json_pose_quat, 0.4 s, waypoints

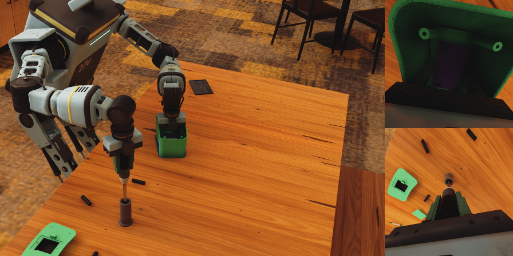R 518 -540 996, 1 0 -100, 60 80 0, 34. L 502 -56 790, 3 2 -100, 88 47 3, 70. Base. Camera 1042 -1597 1923, -24 80 -55, 95 32 6
{"right": {"position": [0.518, -0.540, 0.996], "rotation": [0.004, 0.316, 0.949, 0.001], "gripper": 0.034}, "left": {"position": [0.502, -0.056, 0.790], "rotation": [0.009, 0.516, 0.857, 0.015], "gripper": 0.070}, "base": [0.000, 0.000, 0.000]}

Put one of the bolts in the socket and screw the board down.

{"right": {"position": [0.509, -0.511, 1.053], "rotation": [0.005, 0.303, 0.953, 0.001], "gripper": 0.000}, "left": {"position": [0.503, -0.057, 0.849]}}
